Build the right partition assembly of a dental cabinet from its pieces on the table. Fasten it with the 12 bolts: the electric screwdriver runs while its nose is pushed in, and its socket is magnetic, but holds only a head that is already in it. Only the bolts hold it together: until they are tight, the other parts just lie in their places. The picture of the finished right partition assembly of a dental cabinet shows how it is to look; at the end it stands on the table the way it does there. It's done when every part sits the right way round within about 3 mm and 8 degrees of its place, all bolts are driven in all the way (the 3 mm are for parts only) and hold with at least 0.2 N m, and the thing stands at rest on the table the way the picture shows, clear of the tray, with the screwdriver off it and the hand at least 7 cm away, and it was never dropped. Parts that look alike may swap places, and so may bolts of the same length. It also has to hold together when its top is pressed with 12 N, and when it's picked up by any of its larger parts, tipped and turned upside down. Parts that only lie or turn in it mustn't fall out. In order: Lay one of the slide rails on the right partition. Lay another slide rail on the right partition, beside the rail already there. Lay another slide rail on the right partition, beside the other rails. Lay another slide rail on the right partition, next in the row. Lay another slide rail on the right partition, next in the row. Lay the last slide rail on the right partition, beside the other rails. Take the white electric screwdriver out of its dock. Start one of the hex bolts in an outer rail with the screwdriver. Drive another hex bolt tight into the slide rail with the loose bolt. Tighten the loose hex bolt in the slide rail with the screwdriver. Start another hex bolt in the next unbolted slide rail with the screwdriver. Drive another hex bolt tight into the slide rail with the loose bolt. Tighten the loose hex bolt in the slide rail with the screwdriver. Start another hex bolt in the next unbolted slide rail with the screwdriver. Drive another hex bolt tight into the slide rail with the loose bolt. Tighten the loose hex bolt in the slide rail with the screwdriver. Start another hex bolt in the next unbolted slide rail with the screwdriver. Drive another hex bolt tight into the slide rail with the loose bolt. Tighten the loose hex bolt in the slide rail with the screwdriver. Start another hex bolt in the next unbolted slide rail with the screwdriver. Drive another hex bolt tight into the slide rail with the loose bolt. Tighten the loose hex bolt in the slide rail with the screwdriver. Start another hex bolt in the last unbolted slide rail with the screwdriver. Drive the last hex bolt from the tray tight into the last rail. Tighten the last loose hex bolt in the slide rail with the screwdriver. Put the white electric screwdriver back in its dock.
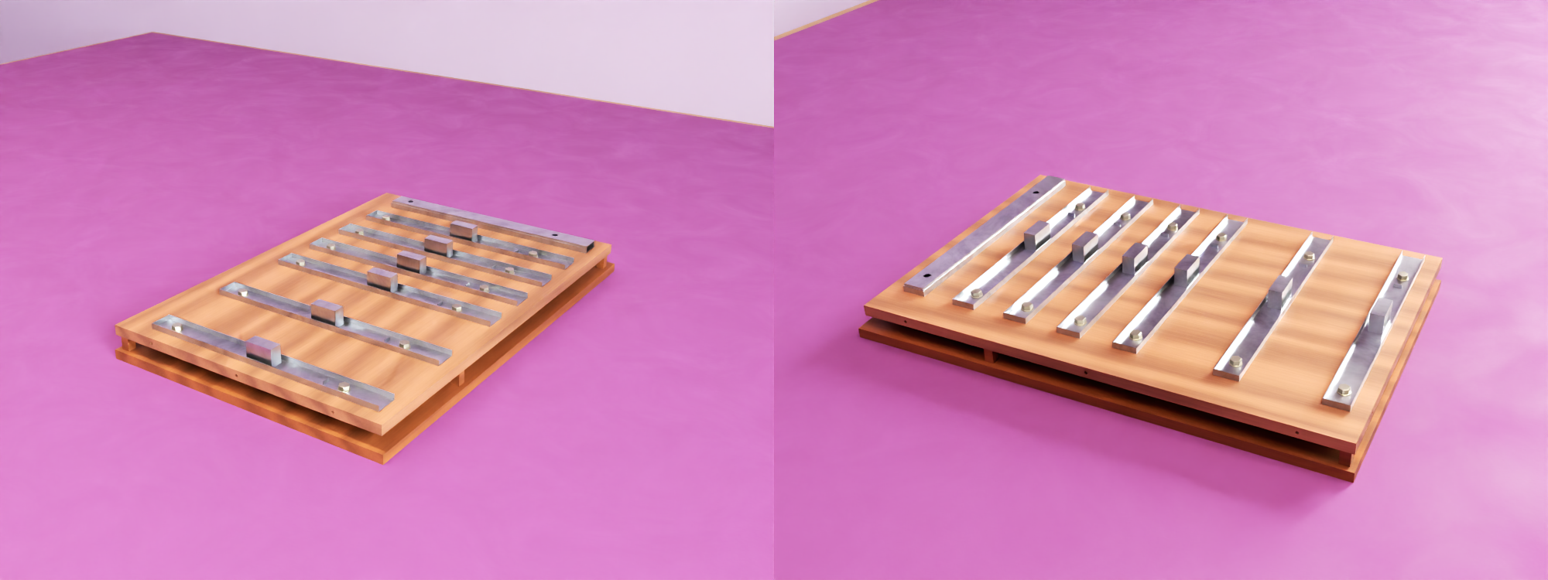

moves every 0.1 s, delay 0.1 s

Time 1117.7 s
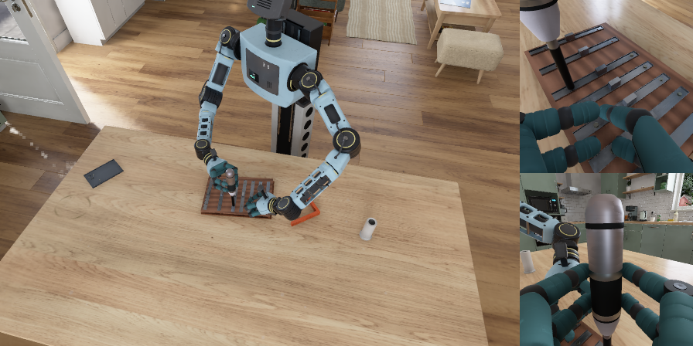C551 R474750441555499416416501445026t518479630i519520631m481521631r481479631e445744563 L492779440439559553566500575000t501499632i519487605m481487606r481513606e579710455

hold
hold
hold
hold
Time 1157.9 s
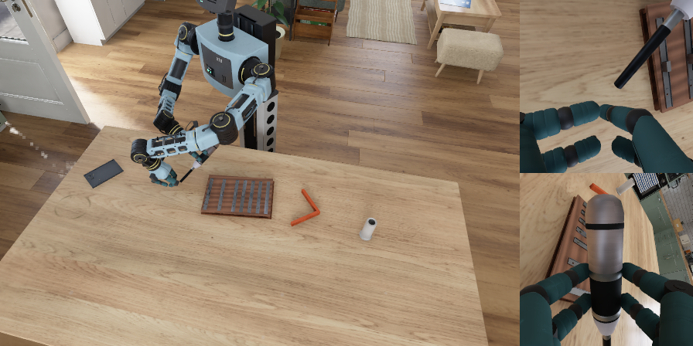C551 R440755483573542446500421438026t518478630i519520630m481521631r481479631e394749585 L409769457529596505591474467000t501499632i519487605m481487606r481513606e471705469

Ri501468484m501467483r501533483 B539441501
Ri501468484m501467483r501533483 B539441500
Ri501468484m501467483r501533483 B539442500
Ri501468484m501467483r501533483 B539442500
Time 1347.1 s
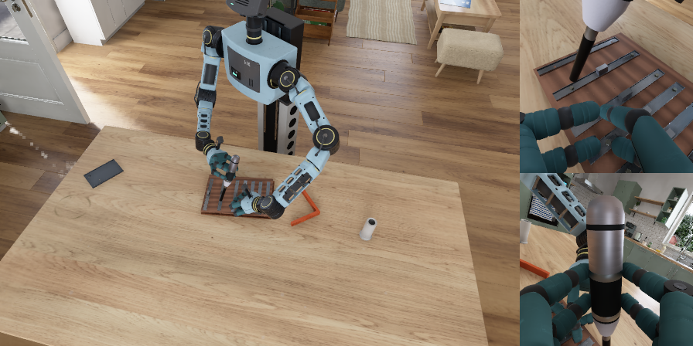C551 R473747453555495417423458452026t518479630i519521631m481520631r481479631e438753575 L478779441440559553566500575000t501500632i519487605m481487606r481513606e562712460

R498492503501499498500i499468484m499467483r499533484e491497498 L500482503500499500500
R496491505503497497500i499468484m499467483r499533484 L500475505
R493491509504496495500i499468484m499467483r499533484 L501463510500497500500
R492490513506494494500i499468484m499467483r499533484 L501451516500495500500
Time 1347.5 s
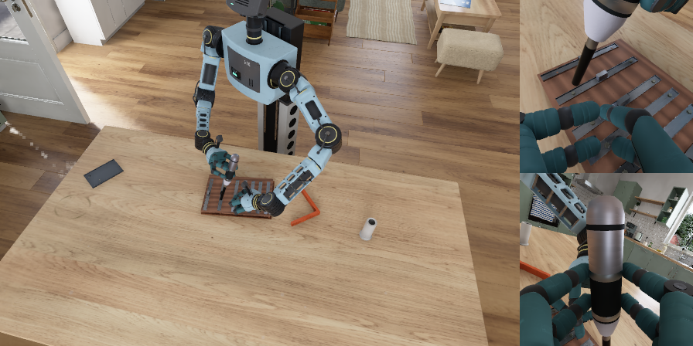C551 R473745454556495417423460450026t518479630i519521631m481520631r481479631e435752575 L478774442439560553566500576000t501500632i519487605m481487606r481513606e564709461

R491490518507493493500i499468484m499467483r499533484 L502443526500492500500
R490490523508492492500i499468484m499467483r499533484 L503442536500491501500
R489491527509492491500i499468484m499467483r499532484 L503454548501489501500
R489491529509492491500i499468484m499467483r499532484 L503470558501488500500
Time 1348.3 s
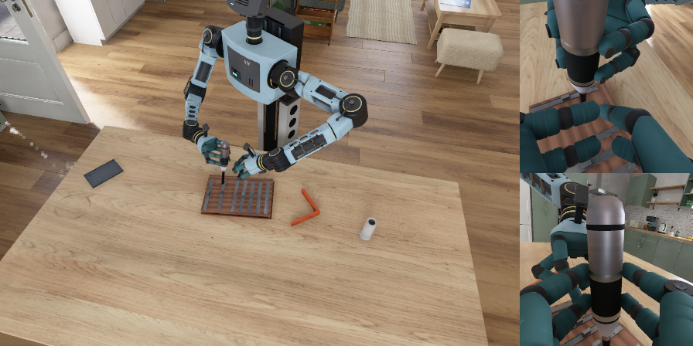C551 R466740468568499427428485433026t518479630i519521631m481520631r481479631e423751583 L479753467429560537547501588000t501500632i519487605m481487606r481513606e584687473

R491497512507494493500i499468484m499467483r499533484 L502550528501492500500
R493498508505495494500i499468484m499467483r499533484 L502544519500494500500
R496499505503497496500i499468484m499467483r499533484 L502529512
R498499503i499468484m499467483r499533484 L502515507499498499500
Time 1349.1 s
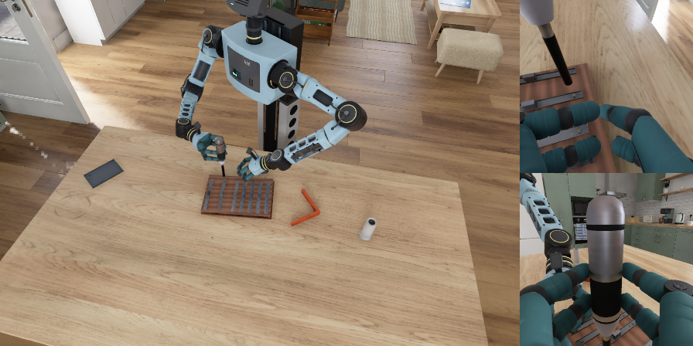C551 R462740473574499433433500426026t518479630i519521631m481521631r481479631e420750585 L480773478425559529536500593000t501500632i519487605m481487606r481513606e582693471

Ri499468484m499467483r499533484
Ri499468484m499467483r499533484
Ri499468484m499467483r499533484
Ri499468484m499467483r499533484
Ri499468484m499467483r499533484
Ri499468484m499467483r499533484
Ri499468484m499467483r499533484
Ri499468484m499467483r499533484
Rt501520492i499468484m499467483r499533484
Ri499468484m499467483r499533484
Ri499468484m499467483r499533484
Ri499468484m499467483r499533484
Ri499468484m499467483r499533484
Ri499468484m499467483r499533484
Ri499468484m499467483r499533484
Ri499468484m499467483r499533484
Ri499468484m499467483r499533484
Ri499468484m499467483r499533484
Ri499468484m499467483r499533483
Ri499468484m499467483r499533483
Ri499468484m499467483r499533483
Ri499468484m499467483r499533483
Ri499468484m499467483r499533483
Ri499468484m499467483r499533483
Ri499468484m499467483r499533483
Ri499469484m499467483r499533483
Ri499469484m499467483r499533483
Ri499469484m499467483r499533483
Rt500520492i499468484m499467483r499533483
Ri499468484m499467483r499533483
Ri499468484m499467483r499533483
Ri499469484m499467483r499533483
Rm499467483r499533483
Rm499467483r499533483
Rm499467483r499533483
Rm499467483r499533483
Rm499467483r499533483
Rr499533483
hold
hold
Ri499469485
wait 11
R499505501
R499513501
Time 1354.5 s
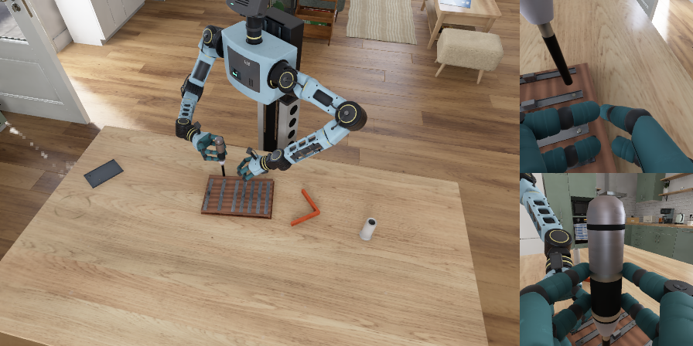C551 R462740473574499433433500426026t519479630i519521631m481520631r481479631e420750585 L480773478425560529536500593000t501500632i519487605m481487606r481513606e582693471

R499517501
R499515502
R499511502
R499507502
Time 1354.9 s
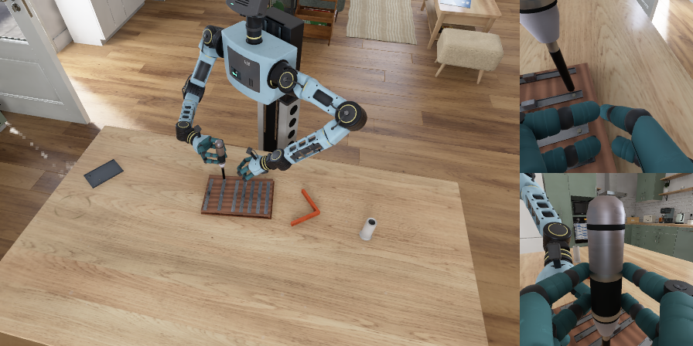C551 R462744472574498433433500426026t519479630i519521631m481520631r481479631e422751585 L480773478425560529536500593000t501500632i519487605m481487606r481513606e582693471

R500504501
R501503501
R501503501
hold
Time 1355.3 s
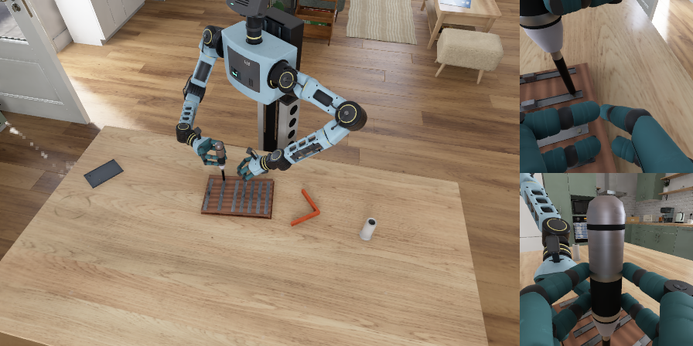C551 R462747472574498433433500426026t519479630i519521631m481520631r481479631e423752585 L480773478425560529536500593000t501500632i519487605m481487606r481513606e582693471

R500501502m500468484
hold
hold
hold
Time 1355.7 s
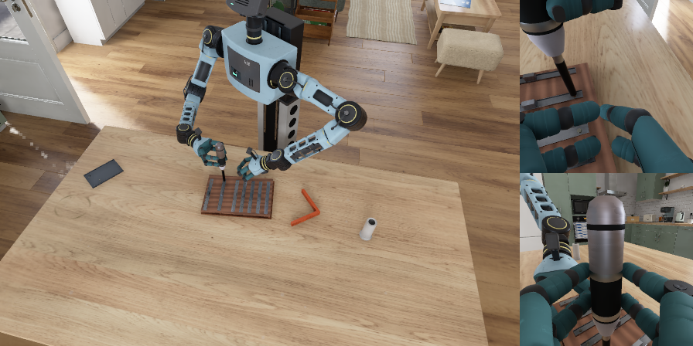C551 R462748472574499433433500426026t519479630i519521631m481521631r481479631e423752586 L480773478425560529536500593000t501500632i519487605m481487606r481513606e582693471

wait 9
R500500501
R500502501
hold
R500502502
R500501502r500534483
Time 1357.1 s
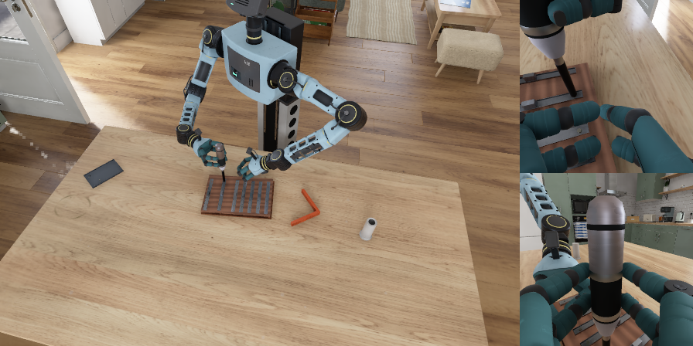C551 R462748472574499433433500426026t519479630i519521631m481521631r481479631e424752586 L480773478425560529536500593000t501500632i519487605m481487606r481513606e582693471

R500501502
R500502501
R500503501
hold
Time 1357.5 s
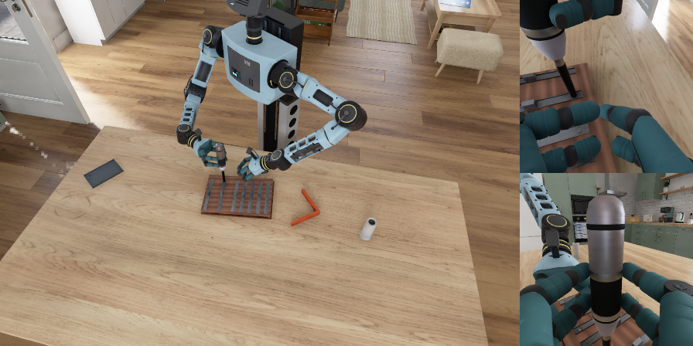C551 R462749473574498433433500426026t519479630i519521631m481521631r481479631e424752586 L480773478425560529536500593000t501500632i519487605m481487606r481513606e582693471

Rt499521492
R500503501
hold
hold
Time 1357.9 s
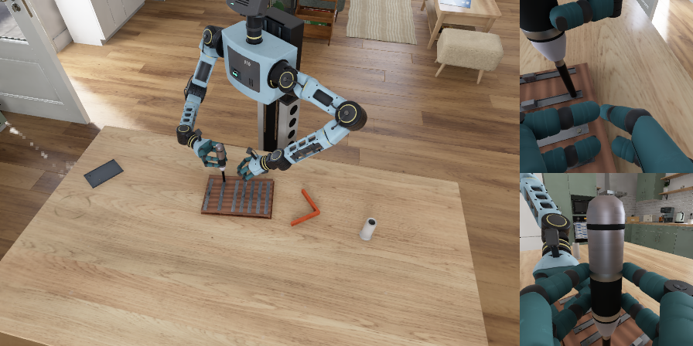C551 R462749472574498433433500426026t518479630i519521631m481521631r481479631e424752585 L480773478425560529536500593000t501500632i519487605m481487606r481513606e582693471

R500502501
hold
R500503501
hold
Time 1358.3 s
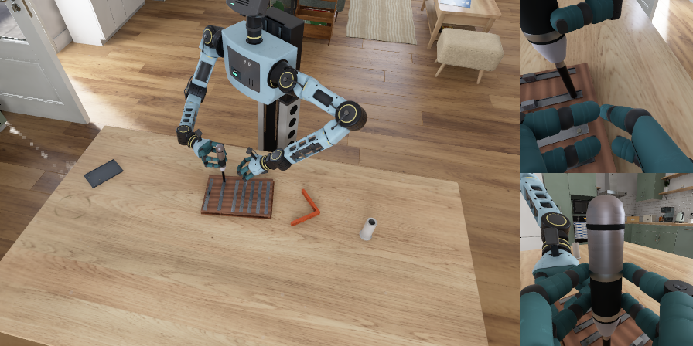C551 R462750472574498433433500426026t518479630i519521631m481521631r481479631e424752585 L480773478425560529536500593000t501500632i519487605m481487606r481513606e582693471

hold
R500503502
hold
hold
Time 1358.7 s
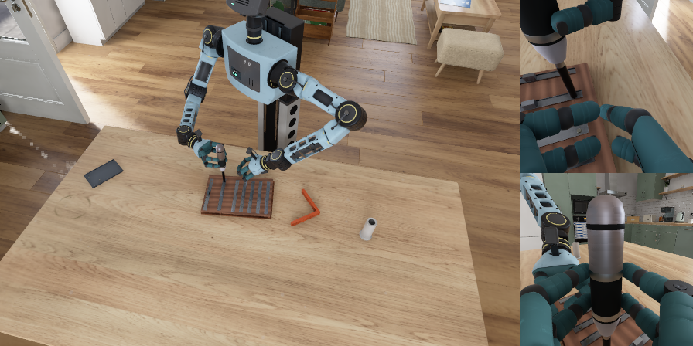C551 R462750472574498433433500426026t518479630i519521631m481521631r481479631e424752585 L480773478425560529536500593000t501500632i519487605m481487606r481513606e582693471

R499503501
hold
hold
hold
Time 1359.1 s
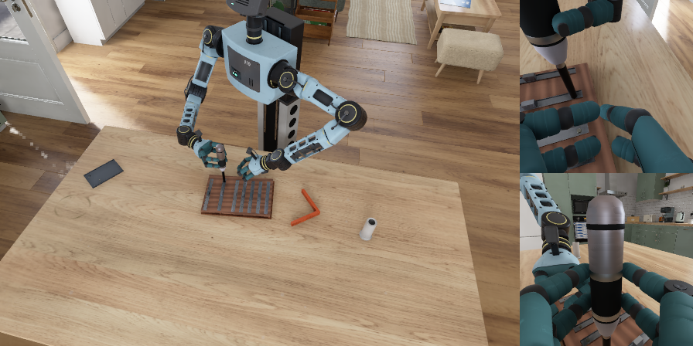C551 R462750473574498433433500426026t518479630i519521631m481521631r481479631e425753585 L480773478425560529536500593000t501500632i519487605m481487606r481513606e582693471

R500503501
hold
hold
hold
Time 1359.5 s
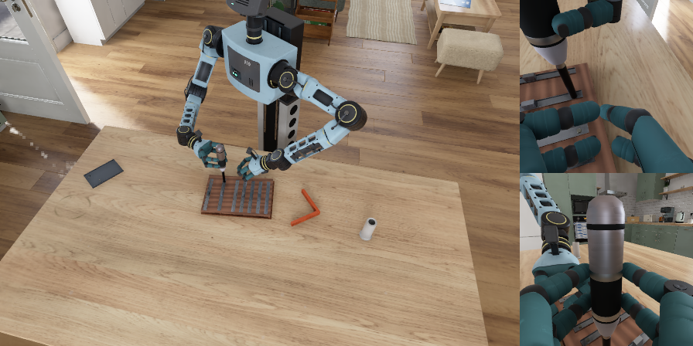C551 R462750472574498433433500426026t518479630i519521631m481521631r481479631e425753585 L480773478425560529536500593000t501500632i519487605m481487606r481513606e582693471

R500503501r500534482
hold
hold
R499503502
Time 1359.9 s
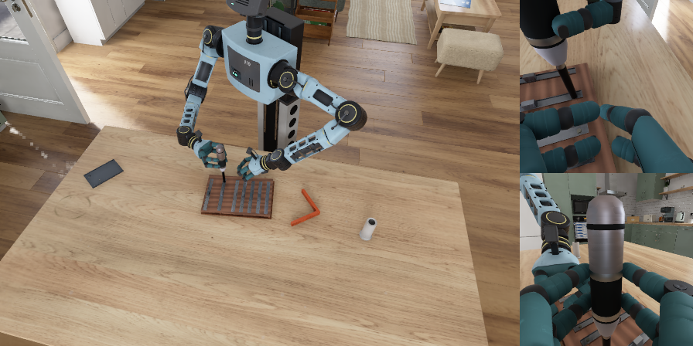C551 R462751472574498433433500426026t518479630i519521631m481521631r481479631e425753585 L480773478425560529536500593000t501500632i519487605m481487606r481513606e582693471

hold
hold
R499503501t500519493i500466484m500466483r500532484
Ri500466483m500465482
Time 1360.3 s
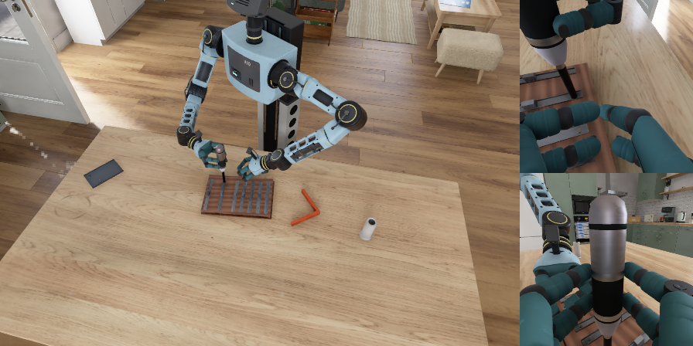C551 R462751473575498434434500425026t518480629i519522632m481522632r481480630e425753585 L480773478425560529536500593000t501500632i519487605m481487606r481513606e582693471

hold
hold
hold
Re541513495
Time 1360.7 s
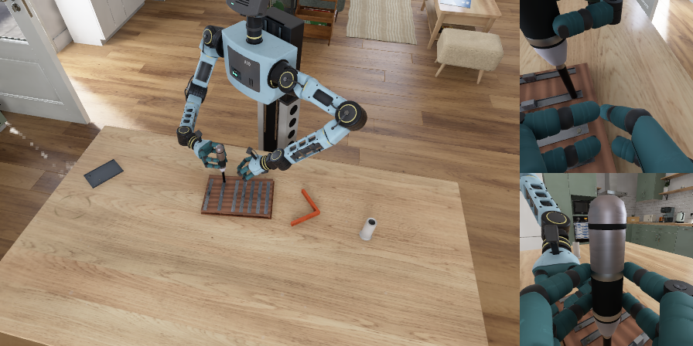C551 R462751473574498433433500426026t518480630i519522631m481522631r481480630e425753585 L480773478425560529536500593000t501500632i519487605m481487606r481513606e582693471

hold
hold
hold
R499502501
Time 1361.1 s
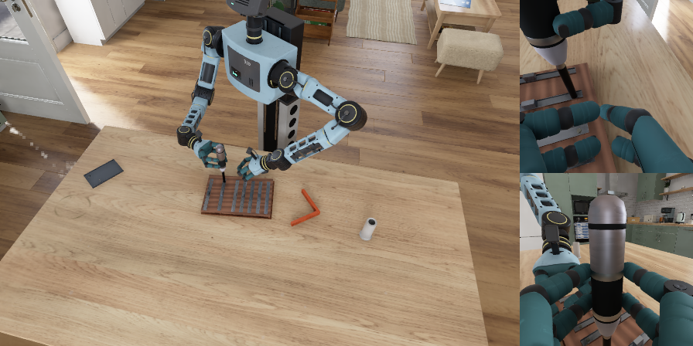C551 R462751473575498433433500425026t518480630i519522631m481522631r481480630e434756584 L480773478425560529536500593000t501500632i519487605m481487606r481513606e582693471

R499500501
R497499501500500499500
R493499501500500495500
R487500502500500491500
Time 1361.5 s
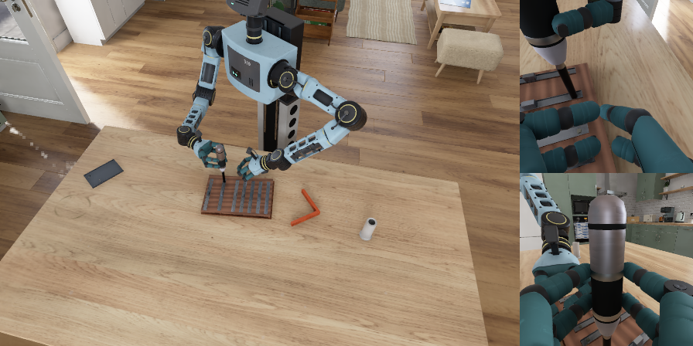C551 R462750472574498433433500426026t518480630i519522631m481521631r481479630e435756584 L480773478425560529536500593000t501500632i519487605m481487606r481513606e582693471

R483502502500500487500
R480503502500500484500
R480505502500500483500
R479506502500500483500
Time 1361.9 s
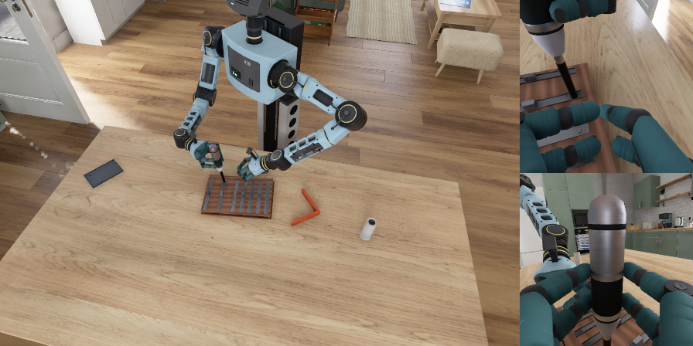C551 R457750473574488433434509425026t518480630i519522631m481521631r481479630e436756583 L480773478425560529536500593000t501500632i519487605m481487606r481513606e582693471

R479507502500500483500
R480507502500501484500r500532484
R483506501499501486500
R487501501500500490500
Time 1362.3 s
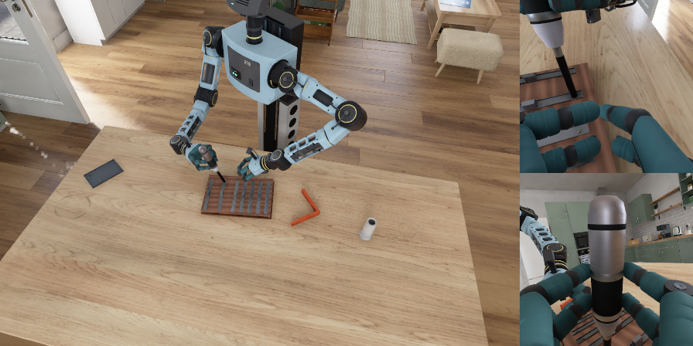C551 R450752473570473434437522425026t518480630i519522631m481521631r481479630e437755580 L480773478425560529536500593000t501500632i519487605m481487606r481513606e582693471

R491495501500500494500
R493488501
R494482502
R495483502
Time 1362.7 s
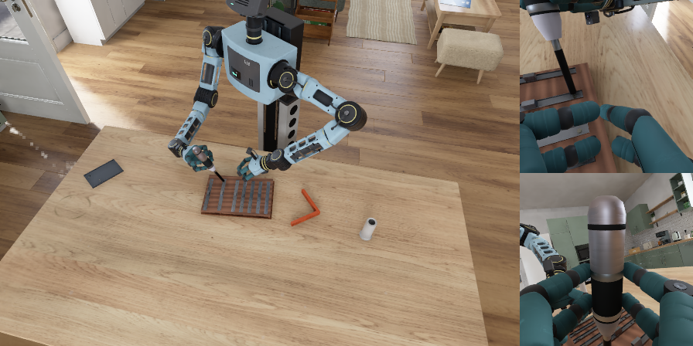C551 R446752473567467433439528425026t518480630i519522631m481522631r481479630e437754578 L480773478425560529536500593000t501500632i519487605m481487606r481513606e582693471

R497488502
hold
hold
hold
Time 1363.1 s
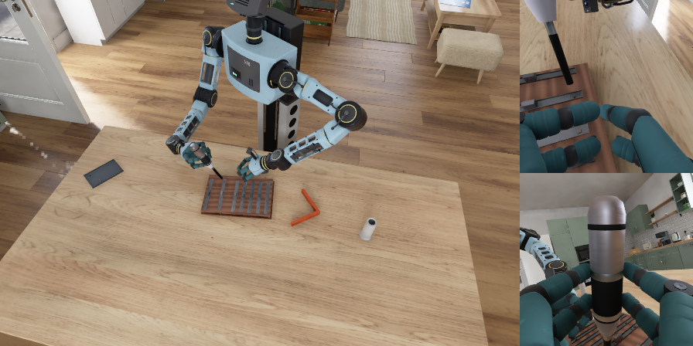C551 R444748473567467433439528425026t518480630i519522631m481522631r481479630e437754579 L480773478425560529536500593000t501500632i519487605m481487606r481513606e582693471

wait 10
Ri499467483
Ri499467483r499532484
Ri499467483r499532484
Ri499467483r499532484
Ri499467483r499532484
Ri499467483r499532484
Ri499467483r499532484
Ri499467483r499532484
Ri499467483r499532484
Ri499467483m499465481r499532484
Ri499467483m499465481r499532484
Ri499467483m499466482r499532484
Ri499467483m499466482r499532484
Ri499467483m499466482r499532484
Ri499467483m499466482r499532484
Ri499467483m499466482r499532484
Ri499467483m499466482r499532484
Ri499467483m499466482r499532484
Ri499467483m499466482r499532484
Ri499467483m499466482r499532484
Ri499467483m499466482r499532484
Rt501519493i499467483m499466482r499532485
Ri499467483m499466482r499532485
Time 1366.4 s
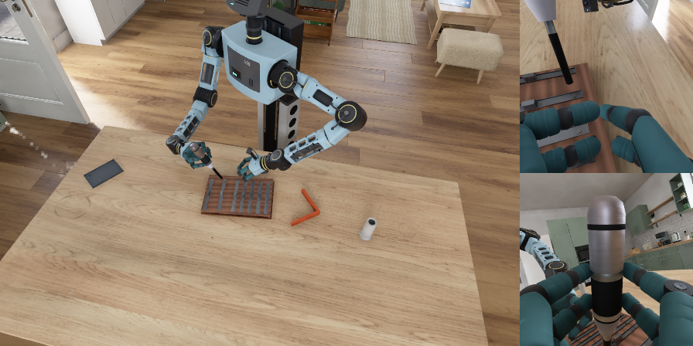C551 R444748473567467433439528425026t518480630i519522631m481521631r481479630e437754579 L480773478425560529536500593000t501500632i519487605m481487606r481513606e582693471

Ri499467483m499466482r499532484
Ri499467483m499466482r499532484
Ri499467483m499466482r499532484
Ri499467483m499466482r499532484
Ri499467483m499466482r499532484
Ri499467483m499466482r499532484
Ri499467483m499466482r499532484
Ri499467483m499466482r499532484
Ri499467483m499466482r499532484
Ri499467483m499466482r499532484
Ri499467483m499466482r499532484
Ri499467483m499466482r499532484
Ri499467483m499466482r499532484
Ri499467483m499466482r499532484
Ri499467483m499466482r499532484
Ri499467483m499466482r499532484
Ri499467483m499466482r499532484
Ri499467483m499466482r499532484
Ri499467483m499466482r499532484
Ri499467483m499466482r499532484
Ri499467483m499466482r499532484
Ri499467483m499466482r499532484
Ri499467483r499532484
hold
hold
hold
hold
hold
hold
hold
hold
hold
hold
hold
hold
hold
hold
hold
hold
hold
hold
hold
hold
Rt500519492
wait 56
Rt499519493
hold
hold
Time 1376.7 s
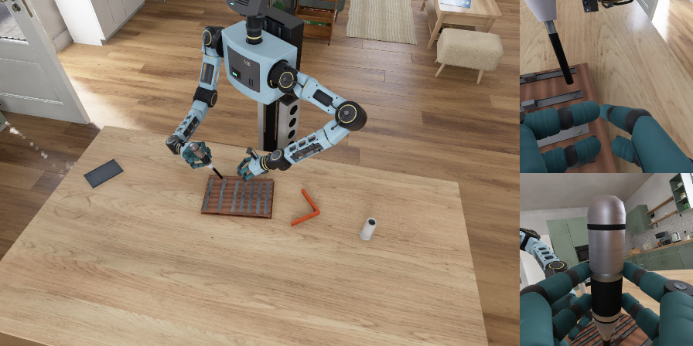C551 R444748473567467433439528425026t519479630i519521631m481521631r481479630e437754579 L480773478425560529536500593000t501500632i519487605m481487606r481513606e582693471

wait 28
Rt501520492
hold
hold
Rt500519493
hold
